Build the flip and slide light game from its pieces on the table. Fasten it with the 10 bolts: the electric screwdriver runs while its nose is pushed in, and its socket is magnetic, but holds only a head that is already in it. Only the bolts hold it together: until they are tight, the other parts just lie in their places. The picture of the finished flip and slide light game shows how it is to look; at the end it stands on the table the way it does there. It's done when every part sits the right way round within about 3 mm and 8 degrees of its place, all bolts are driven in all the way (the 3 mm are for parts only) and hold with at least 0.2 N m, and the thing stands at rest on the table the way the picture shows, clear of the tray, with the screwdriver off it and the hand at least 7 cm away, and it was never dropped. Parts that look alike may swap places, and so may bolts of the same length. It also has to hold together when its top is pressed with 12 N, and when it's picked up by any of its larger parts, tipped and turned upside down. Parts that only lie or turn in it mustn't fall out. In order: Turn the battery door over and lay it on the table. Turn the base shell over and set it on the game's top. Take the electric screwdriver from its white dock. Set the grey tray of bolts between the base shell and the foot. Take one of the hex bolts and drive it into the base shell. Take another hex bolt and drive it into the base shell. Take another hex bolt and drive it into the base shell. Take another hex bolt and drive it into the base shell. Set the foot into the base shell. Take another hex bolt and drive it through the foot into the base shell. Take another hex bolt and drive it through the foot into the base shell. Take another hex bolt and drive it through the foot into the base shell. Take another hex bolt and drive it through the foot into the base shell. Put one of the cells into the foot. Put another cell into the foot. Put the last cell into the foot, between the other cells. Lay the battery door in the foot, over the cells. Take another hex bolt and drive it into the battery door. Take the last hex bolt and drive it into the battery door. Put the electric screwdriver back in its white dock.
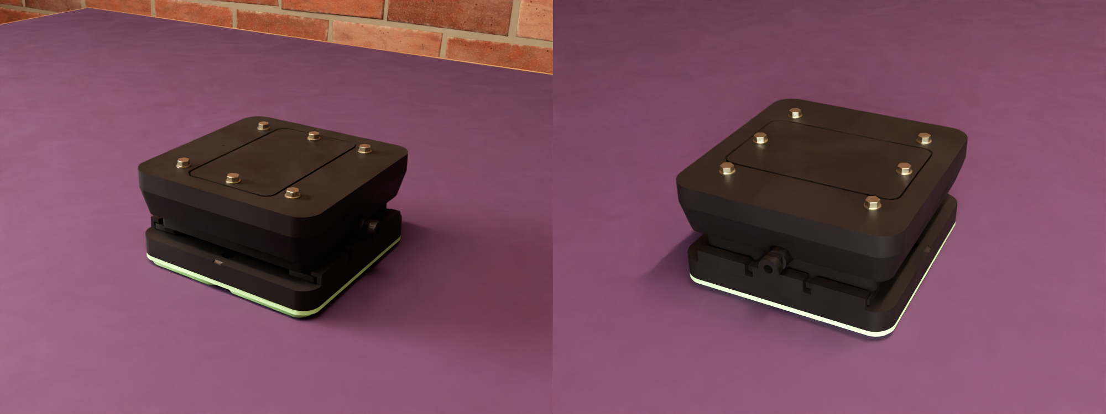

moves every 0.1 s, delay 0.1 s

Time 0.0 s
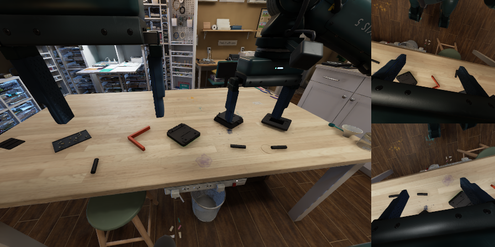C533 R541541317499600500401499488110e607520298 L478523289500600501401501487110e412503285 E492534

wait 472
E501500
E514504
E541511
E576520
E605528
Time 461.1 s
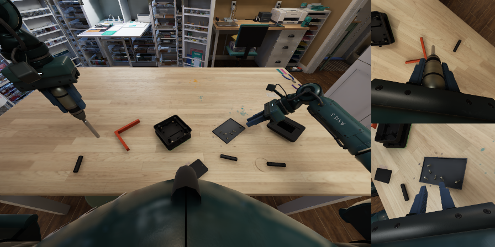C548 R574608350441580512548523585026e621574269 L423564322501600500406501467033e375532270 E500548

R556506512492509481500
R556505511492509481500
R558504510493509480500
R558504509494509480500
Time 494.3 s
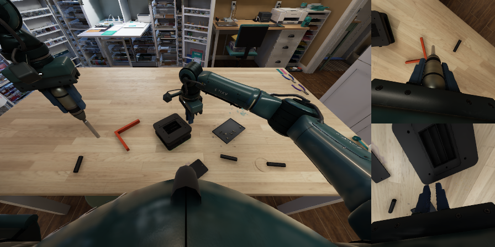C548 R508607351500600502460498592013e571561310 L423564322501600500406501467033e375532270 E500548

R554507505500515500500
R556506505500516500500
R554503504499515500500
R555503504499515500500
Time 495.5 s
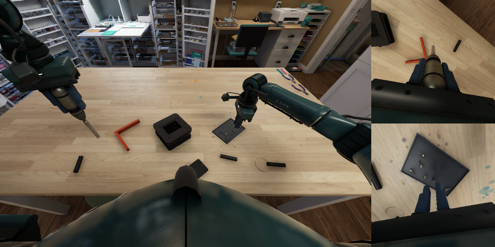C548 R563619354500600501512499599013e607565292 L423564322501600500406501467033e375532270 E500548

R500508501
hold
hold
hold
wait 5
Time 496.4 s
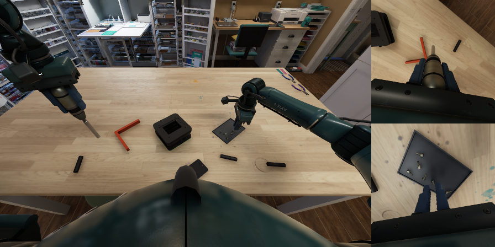C548 R563622355500600501512499599013e607566292 L423564322501600500406501467033e375532270 E500548

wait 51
L501499500
R500502500 L505499502
R500505500 L511498504
R500509499 L523498510
R499511499500501500500 L535497515
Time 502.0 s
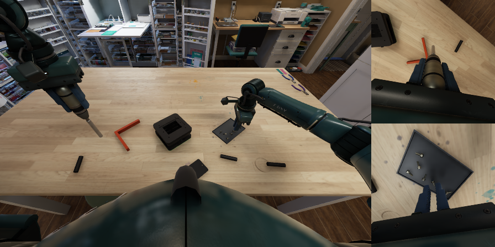C548 R563623355500600501512499599013e607566292 L426564323501600500406501467033e376532272 E500548

R500512500 L544496520
R501511500 L549496522
R501510500 L551497522e533487537
R500508500 L551497521e535482533
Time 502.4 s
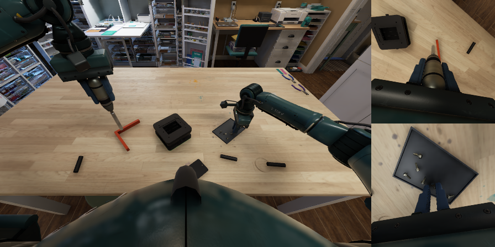C548 R563628354500600501513499599013e606568291 L444563331501600500406501467033e386530287 E500548

R500505500 L548495519
R500502500500500500487 L546494517
L546494518
L549494520
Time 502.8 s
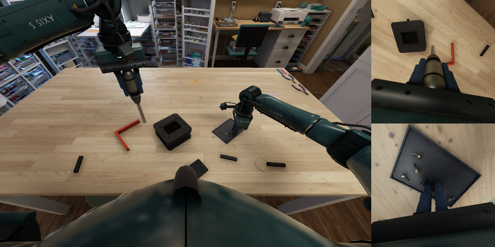C548 R563630355500600501513499599009e606569291 L465561339501600500406500467033e401524300 E500548

R500500500 L551495522e548490522
L552496522
R500499500 L551497523
R500498500 L546498522
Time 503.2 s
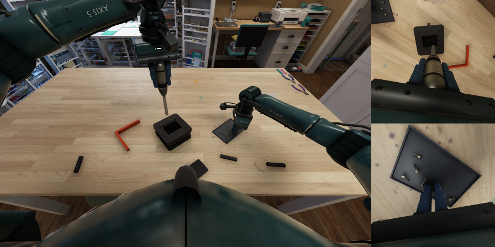C548 R563630355500600501513499599008e606569291 L486560348500600500406500467033e421521309 E500548

R499495501 L537501518
R497494503 L529505513
R496496504 L517510507
R497499504500499500500 L508512503
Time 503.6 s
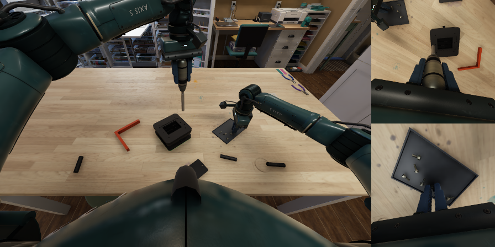C548 R562628355500600501513499599008e605568292 L501561355501600500406501467033e440521313 E500548

R499503503 L501509501
R499505502 L499505500
R499506500
R499504500500500500514
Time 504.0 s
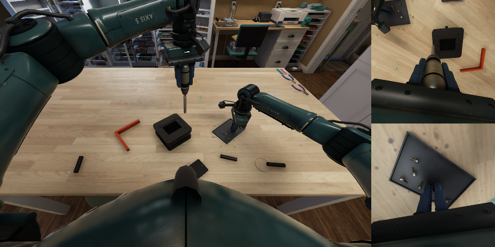C548 R562630357500600501512499599008e604569293 L502565355501600500406501467033e441523313 E500548

R500502500500500500506
hold
hold
hold
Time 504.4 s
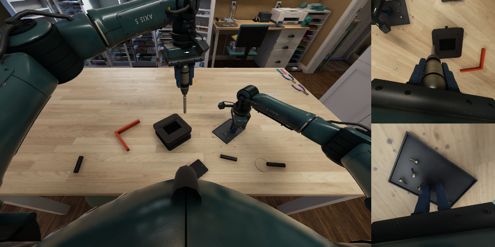C548 R562631357500600501512499599014e604569293 L501565355501600500406501467033e441523313 E500548

hold
hold
R500499500
R500498500
R501495499
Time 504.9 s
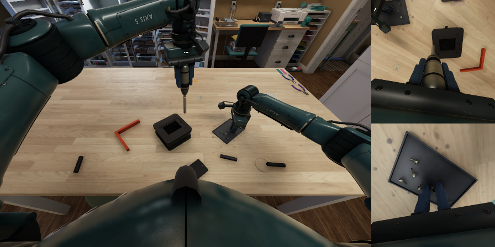C548 R562630357500600501512499599014e604569293 L501565355501600500406501467033e441523313 E500548

R501492499
R502489499
R504488499
R506490499
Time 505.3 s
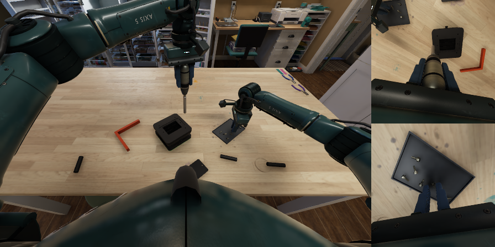C548 R562627356500600501512499599014e605568293 L501565355501600500406501467033e441523313 E500548

R505493500
R503497500
R501499500
hold
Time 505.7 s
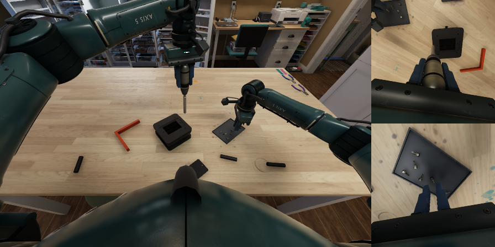C548 R564625356500600501512499599014e606567292 L501565355501600500406501467033e441523313 E500548

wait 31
R500501500
R500502501
R499505501500499500495
R499508500
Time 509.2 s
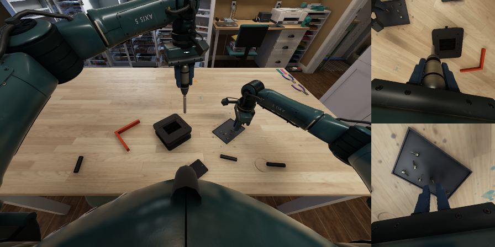C548 R564625356500600501512499599014e606567292 L501565355501600500406501467033e441523313 E500548

R499511500500499500500
R499510500500499500500
R499509500
R500507500
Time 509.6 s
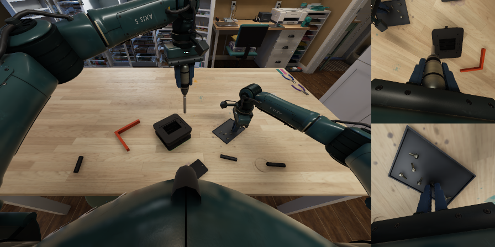C548 R563629356500600501510499599009e605568292 L501565355501600500406501467033e441523313 E500548

R500505500
hold
R500501500500500500492
hold
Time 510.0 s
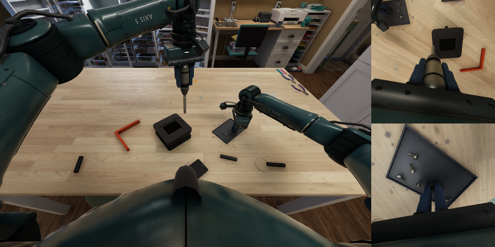C548 R563631356500600501510499599009e605569292 L501565355501600500406501467033e441523313 E500548

R500502500
R500502499
hold
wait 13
R500500499500500500509
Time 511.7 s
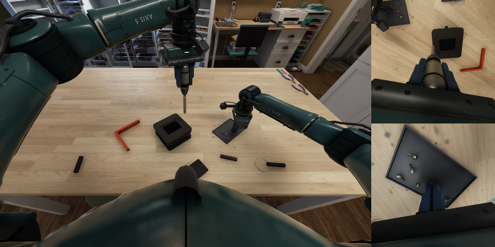C548 R563631357500600501510499599003e605569292 L501565355501600500406501467033e441523313 E500548

R500496499
R499487498500500501500
R497477499500500504509
R491473499501501510500
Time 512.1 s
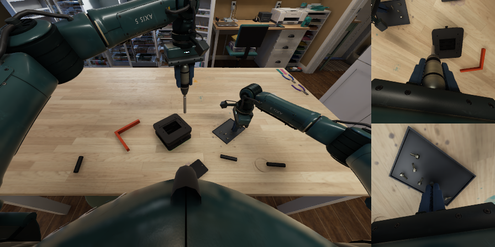C548 R563627356499600501510499599004e605568292 L501565355501600500406501467033e441523313 E500548

R481473500503501517500e510501491
R469476499504502526500
R459479499505502534500
R454480498506502539500
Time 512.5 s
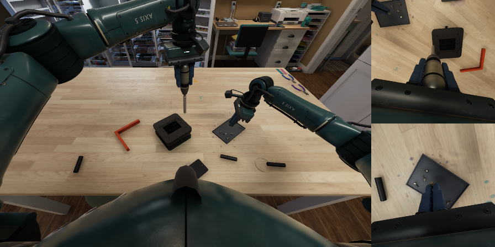C548 R553616356471596506513498599004e609568289 L501565355501600500406501467033e441523313 E500548

R452479496506502541500
R452478495506502543500
R453476494506502545500
R457478494505502542500
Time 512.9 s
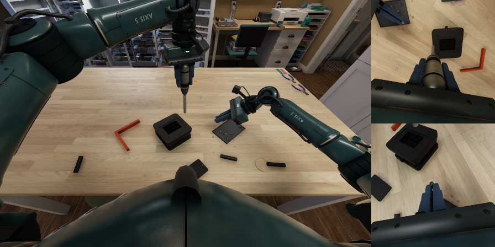C548 R534607354423563514517498599004e611577280 L501565355501600500406501467033e441523313 E500548

R462482495504502537500
R465491498503501529500
R465500500502501520500
R465506503501500512500
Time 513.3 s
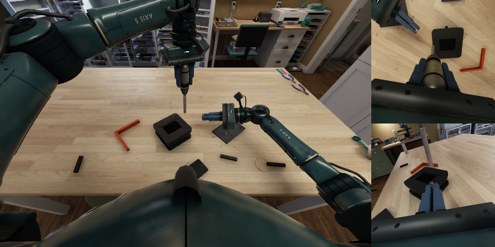C548 R519600353404519518519501598004e603591273 L501565355501600500406501467033e441523313 E500548

R469510506
R472511507
R476508506
R481504503
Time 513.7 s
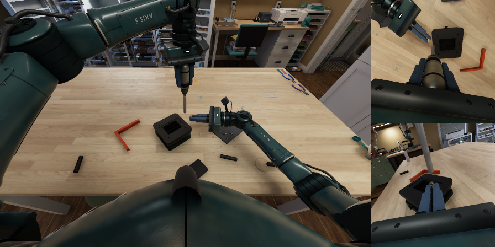C548 R506604355402512518519502598004e592597275 L501565355501600500406501467033e441523313 E500548

R487503501
R493502501
hold
hold
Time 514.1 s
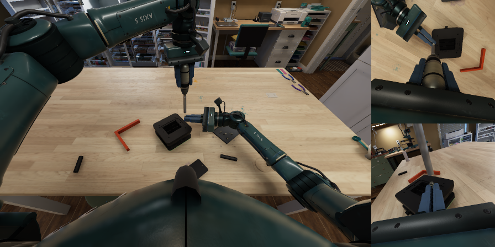C548 R501605356403512518519502598004e588598277 L501565355501600500406501467033e441523313 E500548

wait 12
L500500499
L500502499
L500504499
L500505499
L501506498
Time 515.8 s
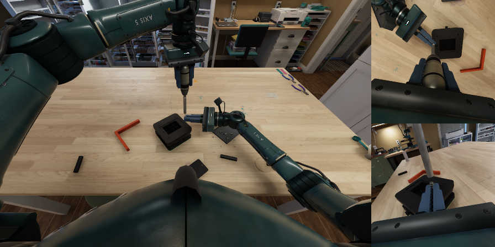C548 R501605356403513518519502598004e588598277 L501566355501600500406501467033e441523313 E500548

L501506498
L501506499
L500505499
L500505499
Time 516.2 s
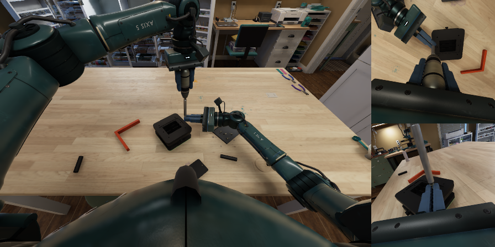C548 R501605356403513518519502598004e588598277 L502569354501600500406501467033e440525314 E500548

L500506499
L500506500
R500496500501500501500 L500505500
R500496500501500501509
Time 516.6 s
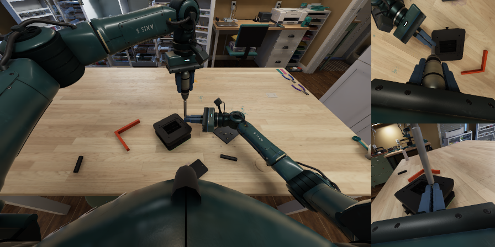C548 R501606356403514518519502598004e588598277 L502570354501600500406501467033e440525314 E500548

hold
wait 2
R499498500
hold
hold
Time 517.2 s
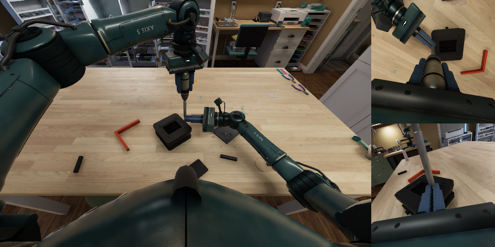C548 R501606356403513519519501598004e588598277 L502570354500600500406500467033e440526314 E500548

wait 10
R500498500500500501490
hold
hold
R499499500 L500502500
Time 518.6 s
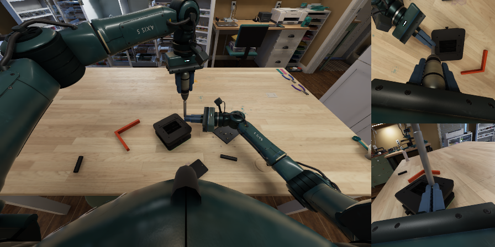C548 R501605356403513518519501598003e588598277 L502570354500600500406500467033e440526314 E500548

L500501500
hold
R500499500500500500514
R500499500500500500511
R500499500 L501501499
hold
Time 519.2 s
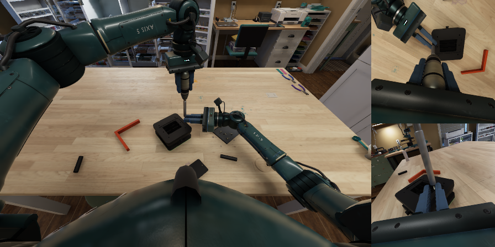C548 R501606356403513518519502598011e588598277 L502570355500600501406501467033e440525314 E500548

hold
L500500498
L500499498
L499494500
